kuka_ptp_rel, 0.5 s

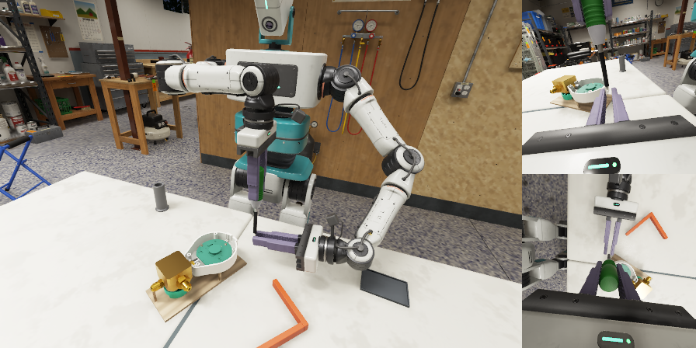R joints 92 -6 -86 69 -90 94 -15, 449 99 229, -1 1 -100, 100 2 -1, 33. L joints 36 44 -66 66 -25 66 -118, 446 110 78, 1 -99 -15, -100 -1 0, 14. Torso joints 391. Base. Camera 933 280 540, -84 -30 -45, -36 93 4

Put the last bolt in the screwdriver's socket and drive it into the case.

R: PTP_REL {A1 1.16, A2 -0.28, A3 0.85, A4 -0.50, A5 0.79, A6 1.08, A7 -0.10}
R: GRIP(0.0)
